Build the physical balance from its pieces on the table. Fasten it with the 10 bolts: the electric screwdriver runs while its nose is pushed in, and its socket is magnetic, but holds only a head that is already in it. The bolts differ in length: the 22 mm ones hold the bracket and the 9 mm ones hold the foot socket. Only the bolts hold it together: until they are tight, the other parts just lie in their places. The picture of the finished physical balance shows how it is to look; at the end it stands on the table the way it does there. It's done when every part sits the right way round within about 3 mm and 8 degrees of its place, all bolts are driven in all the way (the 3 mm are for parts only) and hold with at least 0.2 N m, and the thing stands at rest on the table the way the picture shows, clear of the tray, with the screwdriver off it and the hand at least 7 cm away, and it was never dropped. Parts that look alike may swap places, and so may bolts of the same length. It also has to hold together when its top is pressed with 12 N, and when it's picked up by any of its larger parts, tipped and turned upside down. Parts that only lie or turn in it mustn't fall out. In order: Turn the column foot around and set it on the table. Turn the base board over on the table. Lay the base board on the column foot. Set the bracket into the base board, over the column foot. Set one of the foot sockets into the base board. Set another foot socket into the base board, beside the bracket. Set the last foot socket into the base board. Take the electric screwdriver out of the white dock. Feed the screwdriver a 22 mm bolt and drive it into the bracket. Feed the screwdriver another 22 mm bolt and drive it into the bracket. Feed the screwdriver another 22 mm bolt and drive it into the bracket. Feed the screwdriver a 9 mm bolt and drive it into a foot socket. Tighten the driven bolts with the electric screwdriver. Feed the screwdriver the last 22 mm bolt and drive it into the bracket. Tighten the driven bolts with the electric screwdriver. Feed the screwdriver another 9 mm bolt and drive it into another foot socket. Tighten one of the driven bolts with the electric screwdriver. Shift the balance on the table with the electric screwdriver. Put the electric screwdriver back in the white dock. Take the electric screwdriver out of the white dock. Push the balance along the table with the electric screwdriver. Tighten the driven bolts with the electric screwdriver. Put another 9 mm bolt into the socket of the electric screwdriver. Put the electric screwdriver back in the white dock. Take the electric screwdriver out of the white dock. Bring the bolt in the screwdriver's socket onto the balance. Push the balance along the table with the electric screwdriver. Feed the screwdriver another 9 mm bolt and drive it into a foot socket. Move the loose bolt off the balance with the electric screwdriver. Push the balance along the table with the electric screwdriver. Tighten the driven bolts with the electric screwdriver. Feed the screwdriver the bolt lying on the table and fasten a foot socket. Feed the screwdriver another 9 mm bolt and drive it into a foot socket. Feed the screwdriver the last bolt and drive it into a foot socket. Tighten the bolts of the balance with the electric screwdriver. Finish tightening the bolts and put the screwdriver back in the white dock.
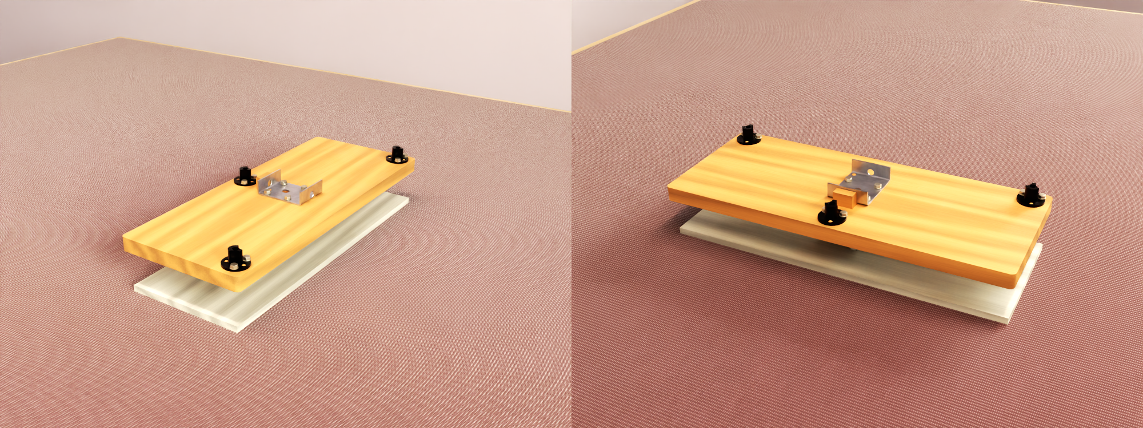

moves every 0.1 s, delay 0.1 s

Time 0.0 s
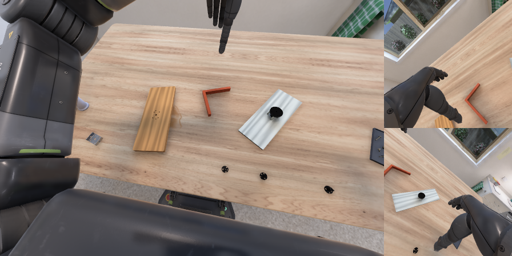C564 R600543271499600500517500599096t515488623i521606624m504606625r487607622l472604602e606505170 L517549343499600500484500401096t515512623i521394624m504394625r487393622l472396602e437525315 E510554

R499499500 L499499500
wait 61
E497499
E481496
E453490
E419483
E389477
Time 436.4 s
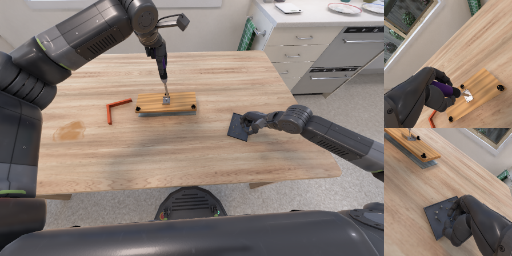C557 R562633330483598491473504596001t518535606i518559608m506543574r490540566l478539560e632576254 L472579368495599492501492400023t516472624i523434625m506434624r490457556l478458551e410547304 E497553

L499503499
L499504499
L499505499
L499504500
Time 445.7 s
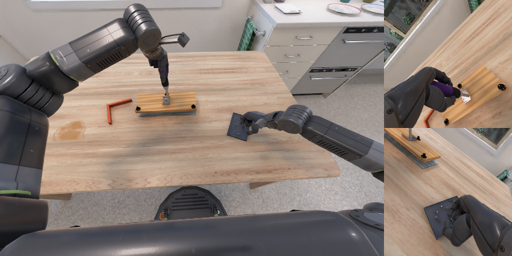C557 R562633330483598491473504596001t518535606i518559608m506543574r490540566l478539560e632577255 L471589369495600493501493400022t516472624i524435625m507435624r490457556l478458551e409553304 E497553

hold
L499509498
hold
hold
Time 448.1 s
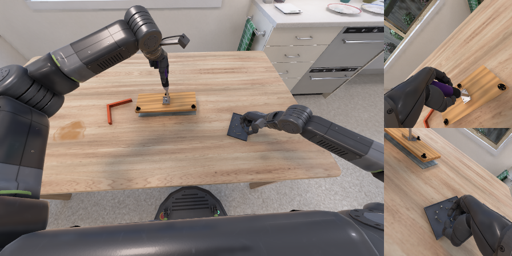C557 R562633330483598491473504596001t518535606i518559608m506543574r490540566l478539560e632576255 L471590369494600493501493400022t517472624i524435625m507435624r490457556l478458551e409554304 E497553

L499509499
hold
L499509499
hold
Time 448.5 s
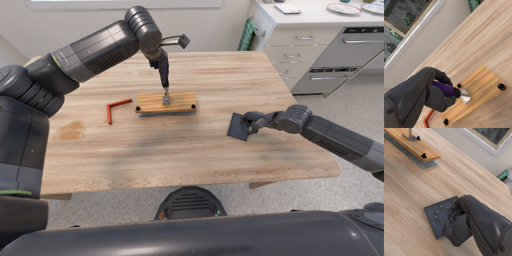C557 R562633330483598491473504596001t518535606i518559608m506543574r490540566l478539560e632576255 L472590369494600493501493400022t517472624i524435625m507435624r490457556l478458551e409554304 E497553

L499510499
Lt502467487
hold
hold
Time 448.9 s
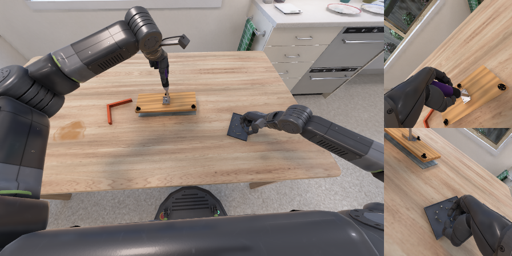C557 R562633330483598491473504596001t518535606i518559608m506543574r490540566l478539560e632577255 L472590369494600493501493400022t517472624i524435625m507435624r490457556l478458551e409554304 E497553

hold
hold
Le553611497
hold
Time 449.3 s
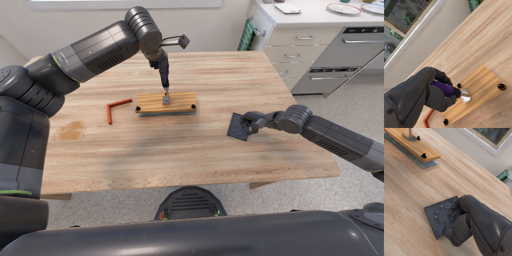C557 R562633330483598491473504596001t518535606i518559608m506543574r490540566l478539560e632576255 L473589370493600494500494400021t525472624i524434625m506437624r490457556l478458551e412559305 E497553

L494511498t493468487m500511495
Lt491470487m500513494
L490508496t490470487
Lt492472488i498514495
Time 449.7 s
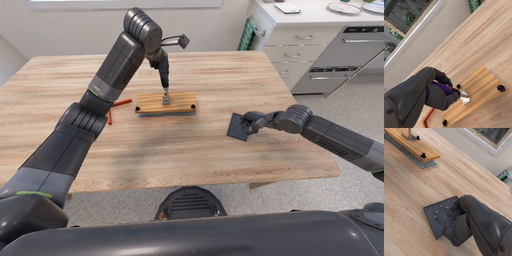C557 R562633330483598491473504596001t518535606i518559608m506543574r490540566l478539560e631576255 L472590369495600493502493400014t529466622i524437625m506436624r490458556l478458551e422580304 E497553

L497507498t488482493i498514495m499516493
Lt485493498
hold
Lt485491497m500516493
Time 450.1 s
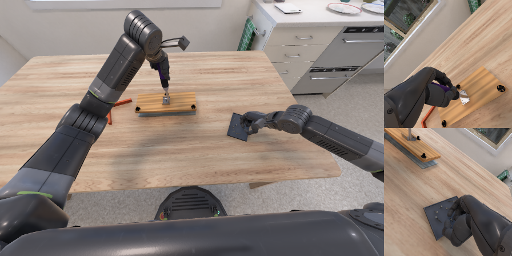C557 R562633330483598491473504596001t518535606i518559608m506543574r490540566l478539560e632577255 L472591369496600494501494400002t532455619i524440624m505436624r489459556l478459551e422582303 E497553

hold
Lt484491496m500516492
Lt484492497i498512495e507506499
L496504498t483494498i498511496m499515493
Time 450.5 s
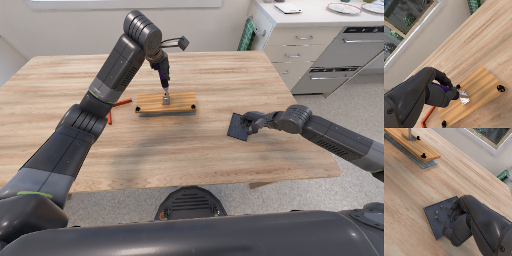C557 R562633330483598491473504596001t518535606i518559608m506543574r490540566l478539560e632577255 L472591369496600494501494400003t531456619i524440624m507436624r489459556l478458551e423582303 E497553

L497502498t482495499i498510496
L497501497t482496499i498509496
L497501497m499514494
Lt482497499i498508497
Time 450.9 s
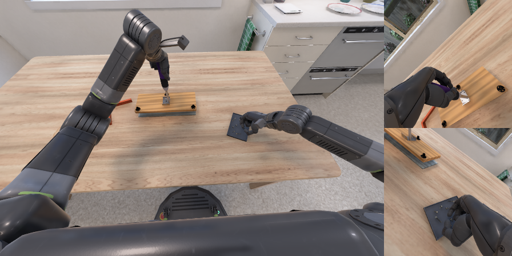C557 R562633330483598491473504596001t518535606i518559608m506543574r490540566l478539560e631577255 L472590369497600494501494400004t531457619i523440624m506436624r489458556l478458551e424583303 E497553

Lt481497500
Lt481498500i499508497
L496502497
Lt481498499
Lt480498499
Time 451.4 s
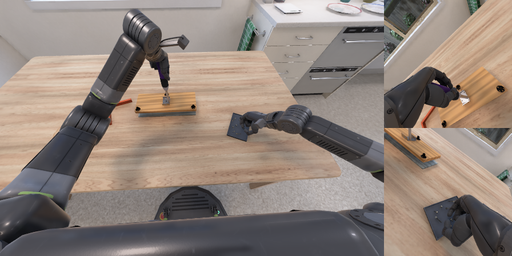C557 R562633330483598491473504596001t518535606i518559608m506543574r490540566l478539560e631577255 L472590369497600494501494400004t530457620i524440624m506436624r489458556l478458551e424583303 E497553

Lt480498500m499514493
hold
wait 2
Lt480498499m500515493r501499500
hold
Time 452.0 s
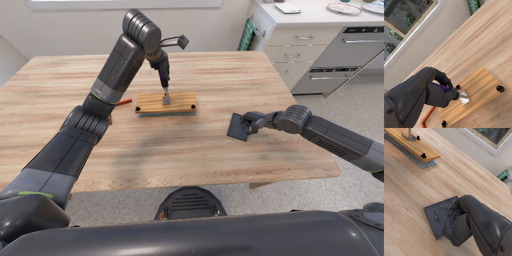C557 R562633330483598491473504596001t518535606i518559608m506543574r490540566l478539560e631577255 L472590369497600494501494400004t530458620i524440624m506436624r489458556l478458551e423583303 E497553

hold
hold
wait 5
Lm498515492
hold
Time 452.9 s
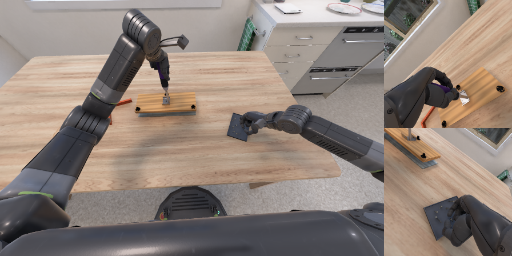C557 R562633330483598491473504596001t518535606i518559608m506543574r490540566l478539560e631577255 L472590369497600494501494400005t530458620i524440624m507436624r489458556l478458551e423583303 E497553

hold
hold
Lm500515492
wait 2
L496503497t488499500i499505498m500513494
Lt494499500i500502499m500505498r500499500
L496502497t500501500i500499500m500499500r499500500
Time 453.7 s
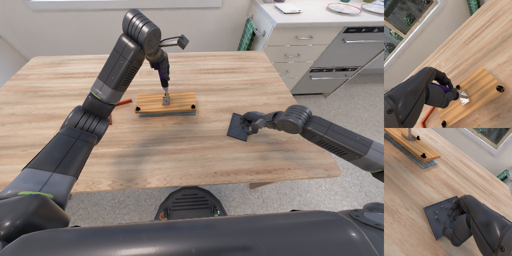C557 R562633330483598491473504596001t518535606i518559608m506543574r490540566l478539560e631577255 L472590369497600494501494400004t530458620i524440624m505436623r489458556l478458551e423583303 E497553

L498498498498499503500i500499500m500499500r501500500
L500495498t498503501i500499500m500499500r501500500
L500495499499499503500t497504501i500499500m500499500
L500496500t497506502i499497500m500497500
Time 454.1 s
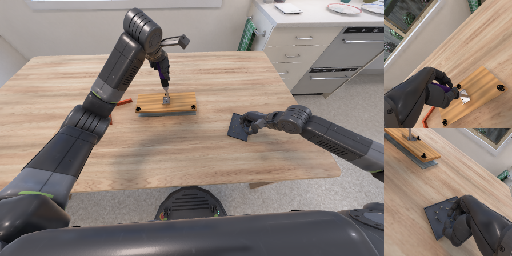C557 R562633330483598491473504596001t518535606i518559608m506543574r490540566l478539560e632577255 L472590369495600493502493400007t533458619i524437624m505434624r489458556l478458551e424582303 E497553

L499497500t496506502r500500499
L499499499t496505502i499498500m500499500
Lt495504501m500502500
L499500499
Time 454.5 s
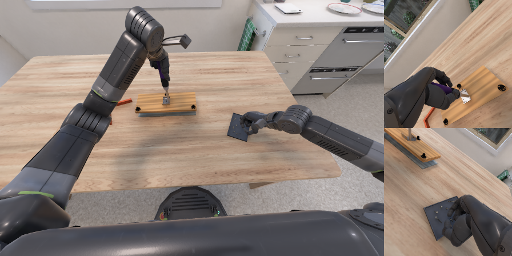C557 R562633330483598491473504596001t518535606i518559608m506543574r490540566l478539560e632576254 L472590369494600493502493400016t532464621i523434624m505431624r489458557l478458551e425582304 E497553

Li501501500
Lt495501501r500500498
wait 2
Lt495500500
hold
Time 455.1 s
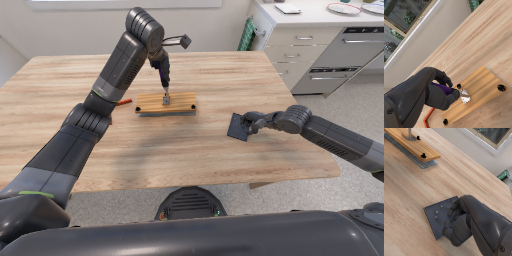C557 R562633330483598491473504596001t518535606i518559608m506543574r490540566l478539560e632577255 L472590369494600493502493400016t531465620i524435624m505433624r489458556l478458551e425582304 E497553

L498500499
L498501499
Lt494500501
L499501499t494499501
L499501498
Lt482510503i499501501m501501501r501502509l501502509
L498501498t484510503i499502501m501502501r501502510
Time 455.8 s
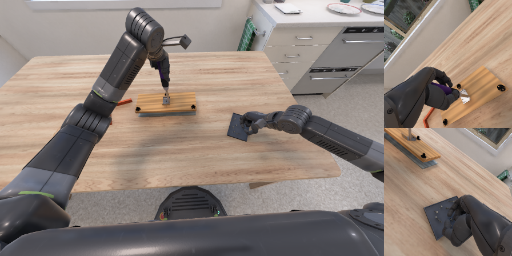C557 R562633330483598491473504596001t518535606i518559608m506543574r490540566l478539560e632577255 L472590369494600493502493400016t530466621i524435625m505433624r489459557l478459553e425582304 E497553

Lt485509503m501503501
Lt493501501i500499500m500499500
Lt501488498i499503499m500503499r501500500l500500499
Lt504478494i499508498m500508497r500499498l500500497
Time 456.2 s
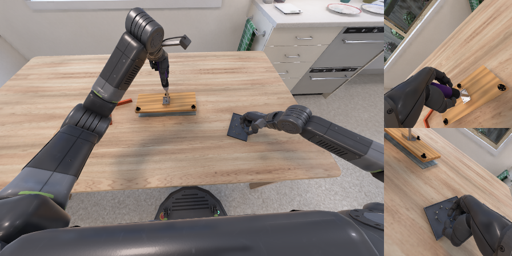C557 R562633330483598491473504596001t518535606i518559608m506543574r490540566l478539560e632577255 L472590369494600493502493400026t517476624i524435625m506433625r490460565l479461560e425582304 E497553

Lt505473491i498512497m500511496r500500497l501500497
Li498512496r500500497l501499497
L500500499t504474491i498513496m499511496
Lr500500497l500500498
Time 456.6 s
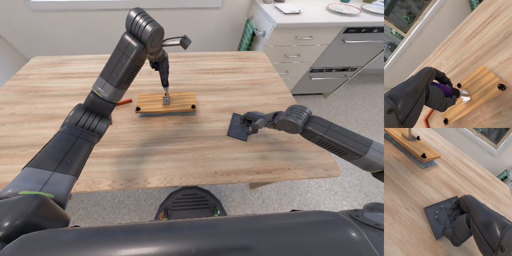C557 R562633330483598491473504596001t518535606i518559608m506543574r490540566l478539560e632577255 L472590369493600493502493400022t519473624i523436625m506435625r490460562l479460556e425582304 E497553

Ll500500498
Lr500500497l500500498
Lt504474491l500499498
Lr500499497l500499498e513513498
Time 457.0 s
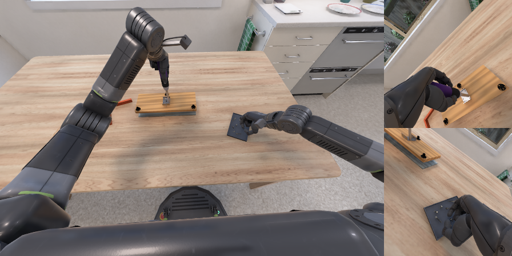C557 R562633330483598491473504596001t518535606i518559608m506543574r490540566l478539560e632577255 L472590369493599492502493400022t520473624i523436625m505435625r490460560l479460554e425582304 E497553

Ll500499498
L500501498t504474491l500499498
Lr500499498
Lt505474491
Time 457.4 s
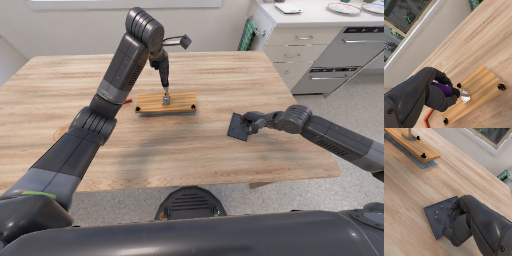C557 R562633330483598491473504596001t518535606i518559608m506543574r490540566l478539560e632576255 L472590369493599493502493400021t520472624i523436625m505435625r490459558l478458551e428584303 E497553

hold
Lr500499499
hold
Lr500499499
Lr500499499
Lt505474490
Lr500499499
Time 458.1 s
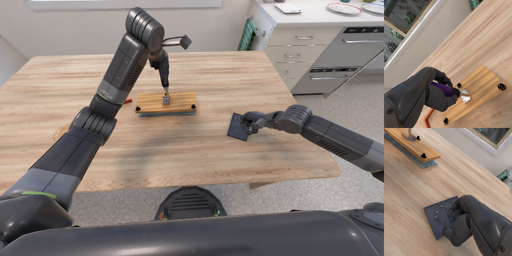C557 R562633330483598491473504596001t518535606i518559608m506543574r490540566l478539560e632577255 L472590369493599493502493400021t521472624i524436625m505435625r490458557l478458551e428585303 E497553

hold
hold
Li498514495
hold
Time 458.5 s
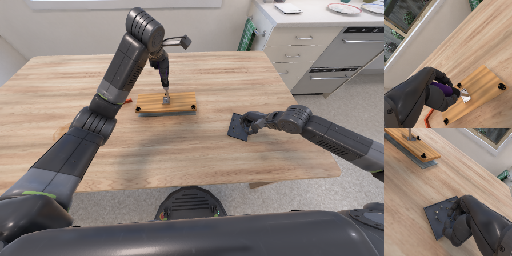C557 R562633330483598491473504596001t518535606i518559608m506543574r490540566l478539560e632577255 L472590369493599493502493400021t522472624i524436625m505436625r490457556l478458551e428584303 E497553

hold
Lt505475491
hold
hold
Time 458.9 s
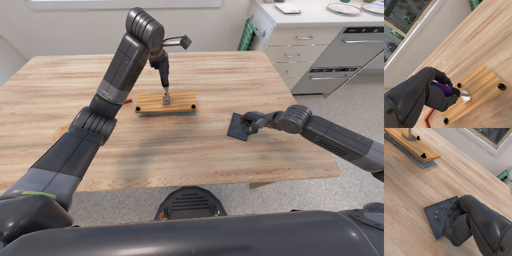C557 R562633330483598491473504596001t518535606i518559608m506543574r490540566l478539560e632577255 L472590369493599493502493400021t523472624i524436625m505436625r490457556l478458551e428584303 E497553

hold
Lm500509497
Lt503475491
hold
hold
hold
hold
hold
hold
hold
hold
hold
hold
hold
hold
hold
hold
hold
hold
Lt502475491
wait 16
R498501499 L498500499500500498500
R496503498 L496500499500500496500e493500499
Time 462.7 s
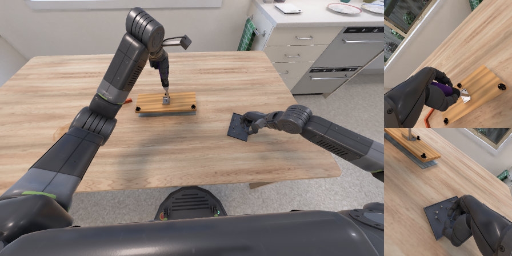C557 R562633330483598491473504596001t518535606i518559608m506543574r490540566l478539560e632577255 L472590369493599493502493400020t524471624i523436625m505436625r490457556l478458551e428585303 E497553

R492507497500499500500 L493500499500500494500i498513496
R488511496 L489500498500500492500e483502494
R489513496500499499500 L486500498500500490500
R491513496 L485500498500500489500
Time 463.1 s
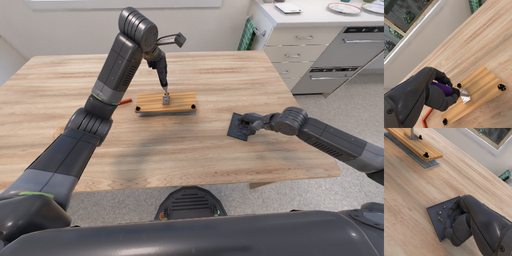C557 R560636329483598491472504596001t518535606i518559608m506543574r490540566l478539560e631579255 L470590369499600493502493400021t523471624i523436625m505436625r490457556l478458551e424585302 E497553

R495510498 L486501498501500489500
R498506499 L486502497501500489500
R500503500 L486502497500500489500
L485503498500500489500
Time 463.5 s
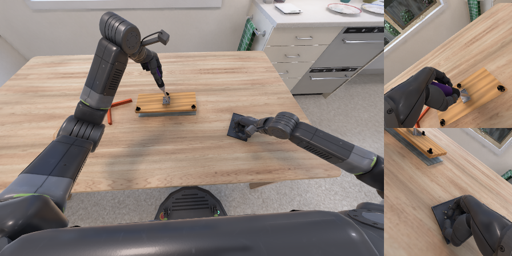C557 R558640329484598491471504596001t518535606i518559608m506543574r490540566l478539560e629583256 L465590368513599494501494400020t523471624i523436625m505436625r490457556l478458551e418589298 E497553

L485504499500500488500
L485504498501500488500
L487503498501500490500
L490502498500500492500
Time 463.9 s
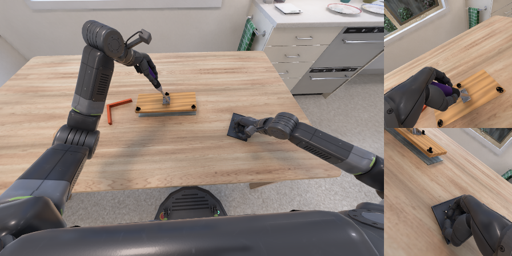C557 R558641329484598491471504596001t518535606i518559608m506543574r490540566l478539560e629583256 L459592368527596494500494400020t524471624i523436625m505436625r490457556l478458551e414593294 E497553

L494498499500500495500
L496493499
L497486498t501475491
L497481498500500499500
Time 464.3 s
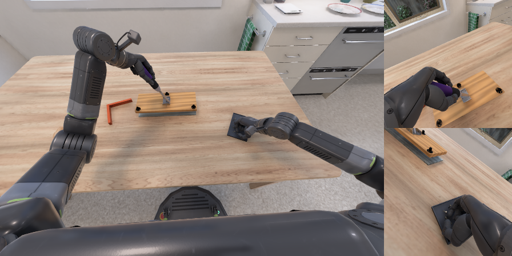C557 R558641329484598491471505596001t518535606i518559608m506543574r490540566l478539560e629583256 L457592368534594494500494400020t524471624i523435625m505436625r490457556l478458551e412595292 E497553

L497483498
L498486499
R499499499 L499491499
hold
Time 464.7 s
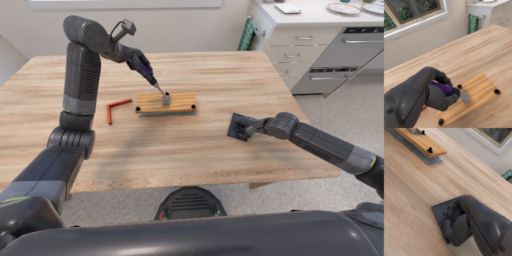C557 R558641329484598491471504596001t518535606i518559608m506543574r490540566l478539560e629583256 L456586368535594494500494400020t524471624i523435625m505436625r490457556l478458551e412592293 E497553

hold
hold
Lt500475491
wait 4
R500500499
Lt499475491
R500501498
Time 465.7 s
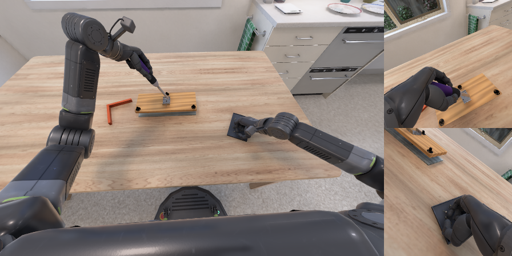C557 R558641329484598491471504596001t518535606i518559608m506543574r490540566l478539560e629583256 L456585368535594494500494400020t524471624i523435625m505436625r490457556l478458551e412591294 E497553

R499501499
R499501499
R498501499
hold
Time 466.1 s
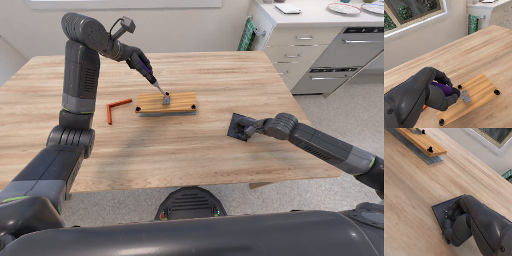C557 R558642329484598491471504596001t518535606i518558607m506543574r490540566l478539560e629583256 L456585368535594494500494400020t524471624i523435625m505436625r490457556l478458551e412591294 E497553

R500499499i500501501
R500499499
hold
R499499499i499501501
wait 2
Ri499501501
